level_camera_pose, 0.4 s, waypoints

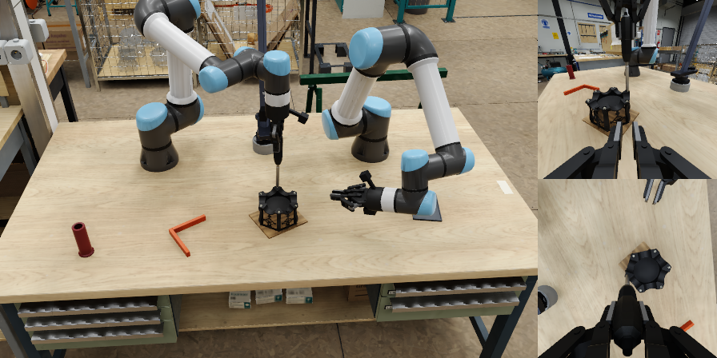R 20 896 1354, 1 100 1, -19 1 -98, 28. L 215 1036 1257, -87 24 43, 45 2 89, 13. Camera 1168, -1 61 79, 100 1 0
R505724588501600501481501402028 L554759564413524543545502589013

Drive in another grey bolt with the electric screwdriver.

R505725588501600501481501402014
